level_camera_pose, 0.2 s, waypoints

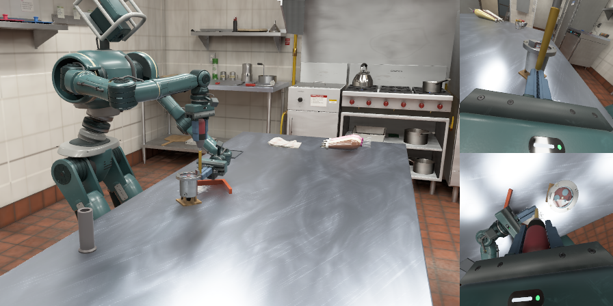R -102 332 1610, 1 100 -2, -61 -1 -79, 36. L -99 482 1619, -38 12 -92, -92 0 39, 2. Base. Camera 553, 0 24 97, 100 -1 0
R475583653501600498439499421036 L475621655462512408408500539002 B500500500

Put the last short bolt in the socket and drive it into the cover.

R474585653501600498439500421000 L475620655462511408408500539003
